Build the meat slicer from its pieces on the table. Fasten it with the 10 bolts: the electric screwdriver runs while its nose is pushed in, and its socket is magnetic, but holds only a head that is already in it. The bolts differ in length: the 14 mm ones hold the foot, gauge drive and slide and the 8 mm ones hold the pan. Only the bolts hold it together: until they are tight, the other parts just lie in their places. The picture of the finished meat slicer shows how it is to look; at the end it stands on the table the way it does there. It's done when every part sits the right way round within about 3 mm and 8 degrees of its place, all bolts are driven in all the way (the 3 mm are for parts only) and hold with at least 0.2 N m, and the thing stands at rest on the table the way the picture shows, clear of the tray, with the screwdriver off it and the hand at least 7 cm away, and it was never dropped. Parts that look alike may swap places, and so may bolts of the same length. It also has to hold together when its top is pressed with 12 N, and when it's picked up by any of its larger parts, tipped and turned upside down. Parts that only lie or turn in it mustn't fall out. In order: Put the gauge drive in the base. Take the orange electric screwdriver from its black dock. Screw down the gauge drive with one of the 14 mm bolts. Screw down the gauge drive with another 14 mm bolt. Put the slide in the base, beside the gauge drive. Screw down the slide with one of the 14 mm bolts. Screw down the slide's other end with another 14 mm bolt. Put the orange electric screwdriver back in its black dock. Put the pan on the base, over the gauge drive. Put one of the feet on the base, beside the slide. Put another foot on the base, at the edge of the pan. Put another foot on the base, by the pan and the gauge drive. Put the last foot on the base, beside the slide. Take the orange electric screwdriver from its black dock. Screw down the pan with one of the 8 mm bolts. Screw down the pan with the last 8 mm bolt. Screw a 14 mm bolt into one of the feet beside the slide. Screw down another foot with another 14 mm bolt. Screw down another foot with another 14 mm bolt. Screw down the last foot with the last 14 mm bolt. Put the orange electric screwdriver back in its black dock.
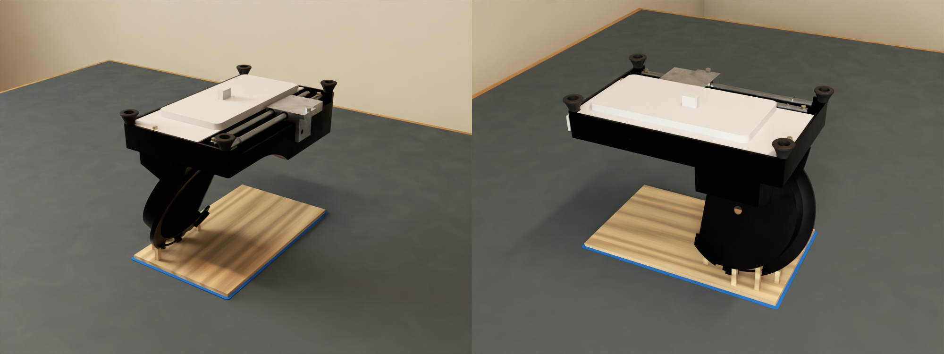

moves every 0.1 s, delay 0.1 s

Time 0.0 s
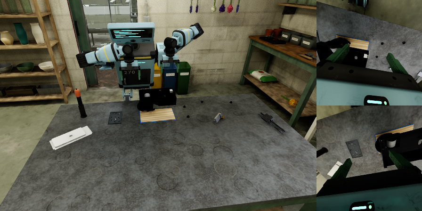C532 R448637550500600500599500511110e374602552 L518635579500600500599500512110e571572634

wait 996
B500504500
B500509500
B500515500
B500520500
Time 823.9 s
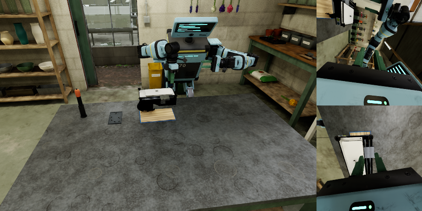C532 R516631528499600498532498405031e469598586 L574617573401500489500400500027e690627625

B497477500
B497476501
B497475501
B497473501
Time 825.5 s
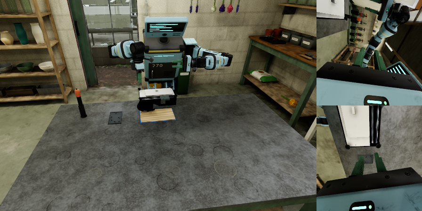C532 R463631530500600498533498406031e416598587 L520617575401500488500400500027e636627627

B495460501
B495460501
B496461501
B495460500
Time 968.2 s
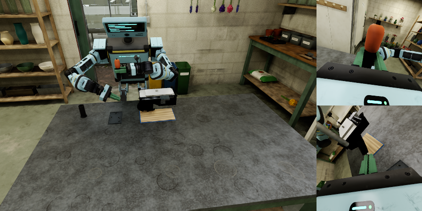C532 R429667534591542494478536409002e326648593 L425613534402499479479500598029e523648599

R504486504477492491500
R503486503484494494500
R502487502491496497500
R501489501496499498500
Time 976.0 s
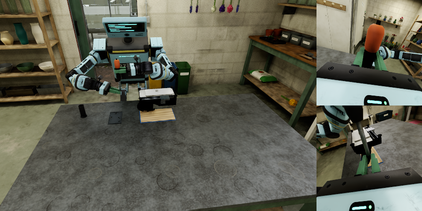C532 R430654536596526494494500400012e326652595 L425613534402500480480500598029e523648599

R497505500
R494505500
R492506501
R491505500
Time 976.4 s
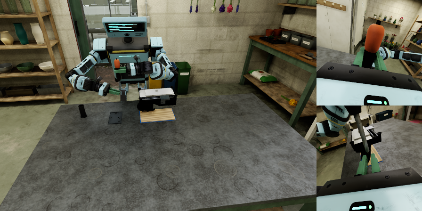C532 R429656536596526494494500400012e325652595 L425613534402499480480500598029e522648599

R491504500
R492502500
R496501501
hold
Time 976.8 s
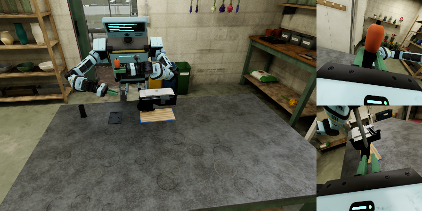C532 R425657536596526494494500400012e322653597 L425613534402499480480500598029e522648599

R500500500
hold
hold
hold
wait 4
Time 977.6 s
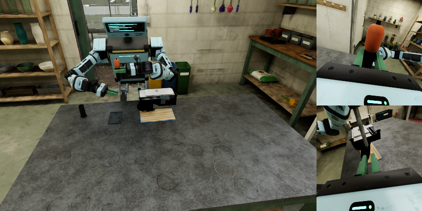C532 R425657536596526494494500400012e323653597 L425613534402499480480500598029e522648599

hold
hold
hold
hold
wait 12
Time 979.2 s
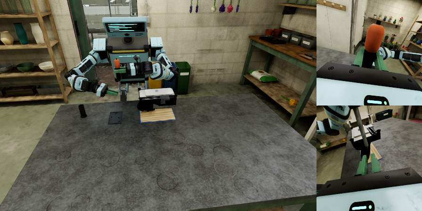C532 R425658536596526494494500400012e323653597 L425613534402499480480500598029e522648599

hold
hold
hold
hold
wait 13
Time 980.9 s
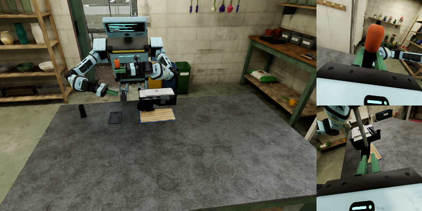C532 R425658536596526494494500400012e323653597 L425613534402499480480500598029e522648599

hold
hold
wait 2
R500501501501500501503 L502499501
R500503501504501503500 L507499502
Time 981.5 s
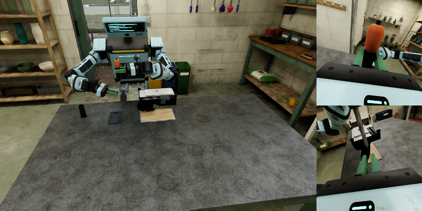C532 R425658536596526494494500400012e323653597 L425613535402499480480500598029e522648599

R499506502509502505495 L515498504
R498511503516503509500 L525497507
R498516504522505512500 L535497509
R497520506525507515500 L541497512
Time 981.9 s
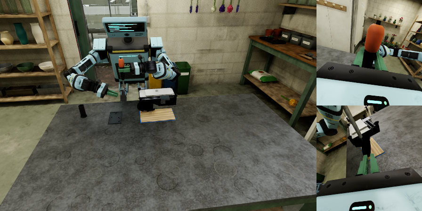C532 R425661537593537497489518402008e322649596 L433612537402499480480500598029e527648601

R496522507527509517500 L542496514500500500500
R496521507527511518500 L542497513
R496521506526512519500 L537500511
R495521505525514519500 L527506507
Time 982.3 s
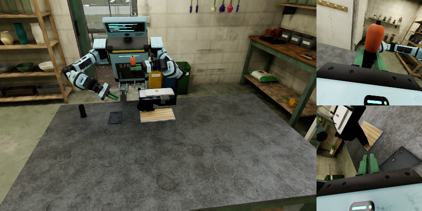C532 R423671540581559503467550420008e323642592 L452611542402500479479500598029e540650609

R495521505524516520500 L517510504
R495521506522517520500 L508512502
R495520506520518520500 L502511501
R494520507519519521500e516484489 L499508500
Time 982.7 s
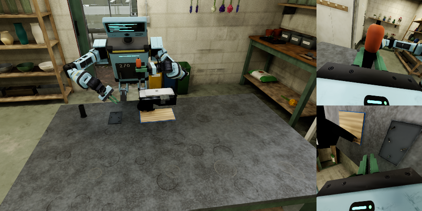C532 R421680542562578510435559452008e328635588 L459616544402499480480500598029e544653614

R494519506517520521500 L499504500
R494519506515521522500 L500502500
R495519507514522522500
R495518507512523522500
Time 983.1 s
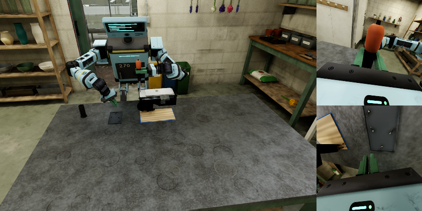C532 R418689545539591516409541490008e335629583 L458618544402499480480500598029e544654615

R494518506510523522500
R494516505508521521500
R495514504506517517500
R497509503503511511500
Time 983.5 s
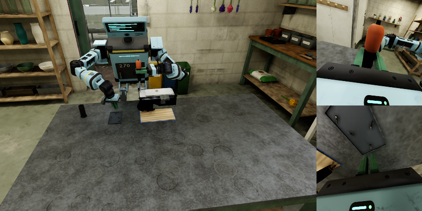C532 R416697547515597521404509526008e345626579 L458618544402500480480500598029e544654615

R499504502502507507500
hold
hold
R500501500
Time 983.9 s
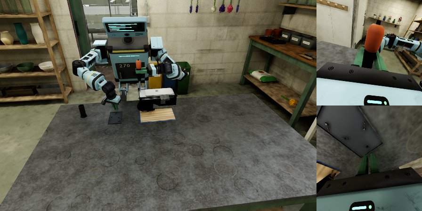C532 R415699548509597523406500535008e349626578 L458618544402499480480500598029e544654615

hold
hold
hold
hold
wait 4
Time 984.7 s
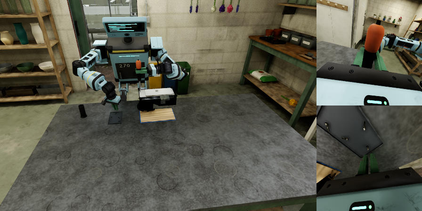C532 R415699548509597523406500534008e349626578 L458618544402500480480500598029e544654615

hold
hold
hold
hold
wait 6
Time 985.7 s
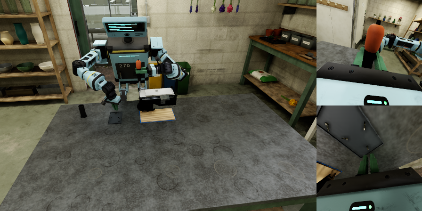C532 R415699548509597523406500534008e349626578 L458618544402500480480500598029e544654615

hold
hold
hold
hold
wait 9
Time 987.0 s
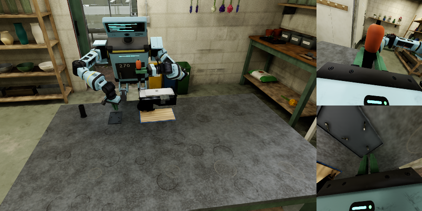C532 R415699548509597523406500534008e349626578 L458618544402500480480500598029e544654615

hold
hold
R500505500500502500500
R500511499500504500500
R500513498500504500500
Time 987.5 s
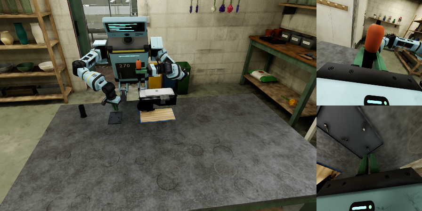C532 R415700548509597522407500536008e349627578 L458618544402499480480500598029e544654615

R500511498
R500509499
R500506500
R500503500
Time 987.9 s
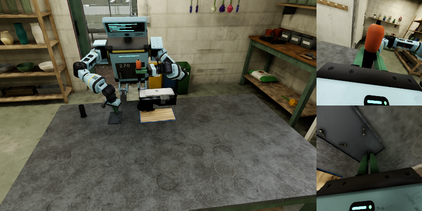C532 R415705547510597522408500539008e350629578 L458618544402500480480500598029e544654615

hold
hold
R500500500500501500503
R500500500500501500503
R500500500500500500497
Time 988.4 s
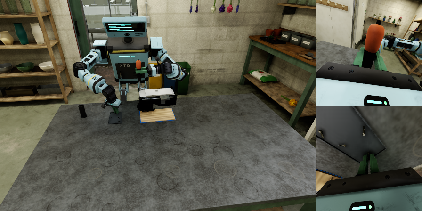C532 R415705547510597522408500540011e350630578 L458618544402499480480500598029e544654615

hold
hold
R499500499
R498500497
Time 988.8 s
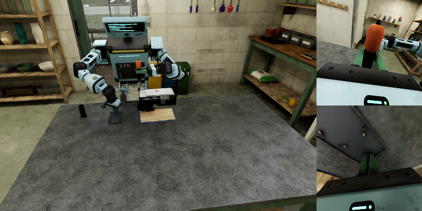C532 R415705547510597522408500539005e350630578 L458618544402499480480500598029e544654615

R498500496
R499500497
R499501498498500501500
R499501498496500502500
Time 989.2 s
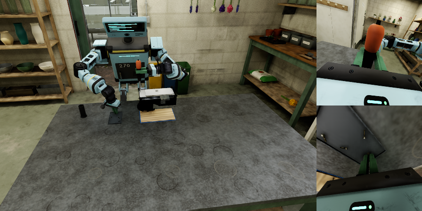C532 R415706545510597522408500539005e350630578 L458618544402500480480500598029e544654615

R499501499494500503500
R500502500492500503500
R500502500492500503500e499491499
R500501500494500502500
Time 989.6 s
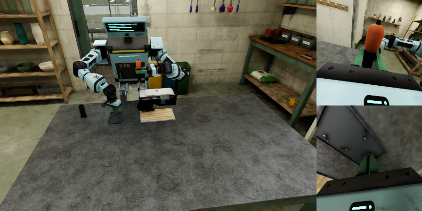C532 R414706545505599512408500539005e350628578 L458618544402499480480500598029e544654615

R500500500497500501500
hold
hold
hold
hold
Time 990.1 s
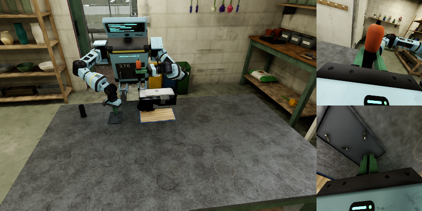C532 R414706545504600508408500539005e350626578 L458618544402500480480500598029e544655615

R500500500500500500495
hold
hold
hold
hold
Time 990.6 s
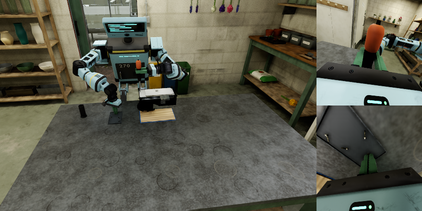C532 R414707545504600508408500539002e350626578 L458618544402500480480500598029e544655615

hold
hold
hold
hold
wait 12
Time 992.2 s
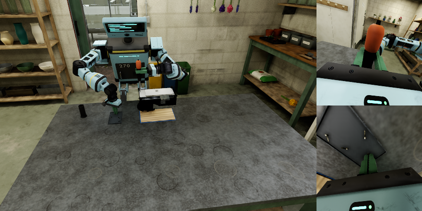C532 R414707545504600508408500539002e350626578 L458618544402500480480500598029e544655615

hold
hold
hold
hold
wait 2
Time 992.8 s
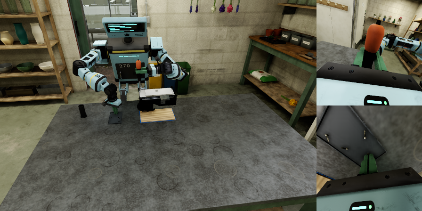C532 R414707545504600508408500539002e350626578 L458618544402499480480500598029e544655615

hold
hold
hold
hold
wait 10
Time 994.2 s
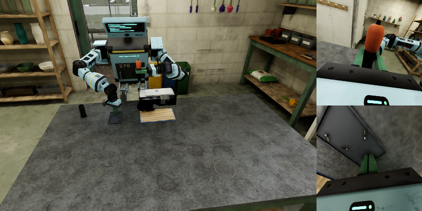C532 R414707545504600508408500539002e350626578 L458618544402499480480500598029e544655615

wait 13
L500500500
L500501500
L500502500
L500503500
